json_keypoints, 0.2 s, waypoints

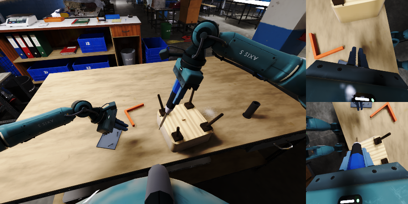R 455 -63 297, -7 26 -96, 98 18 -2, 32. L 463 148 94, 16 -63 -76, -98 -2 -19, 8. Base. Head 2 43. Camera 113 3 591, 73 3 -68, 4 -100 0
{"right": {"points": [462.6, -94.2, 412.2, 429.3, -67.8, 297.0, 480.0, -58.6, 296.0]}, "left": {"points": [444.3, 224.1, 185.0, 449.3, 147.8, 91.4, 476.6, 148.2, 96.7]}, "base": [0.0, 0.0, 0.000], "head": [0.036, 0.752]}

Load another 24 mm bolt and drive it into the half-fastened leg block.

{"right": {"points": [462.8, -135.1, 417.6, 447.3, -115.0, 299.9, 467.3, -111.4, 299.6]}, "left": {"points": [472.4, 225.3, 181.0, 471.6, 175.8, 70.7, 499.4, 170.8, 76.5]}, "head": [0.039, 0.752]}
